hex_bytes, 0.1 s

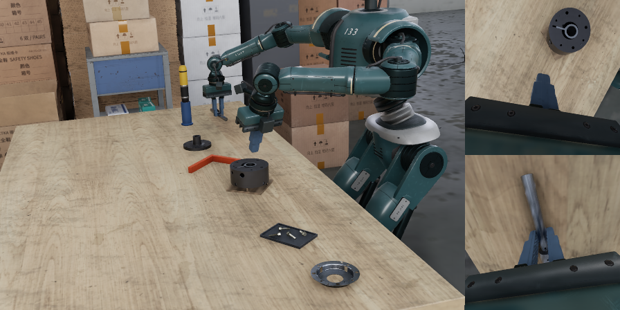R -93 645 2424, 0 100 0, -93 0 -37, 15. L 29 492 1489, -18 92 34, 89 0 46, 0. Base. Camera 660, -2 32 95, 100 6 0

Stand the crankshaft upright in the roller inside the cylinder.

8008017F8800800800FFF80C7FF7F57F57F77ECFFF800800800
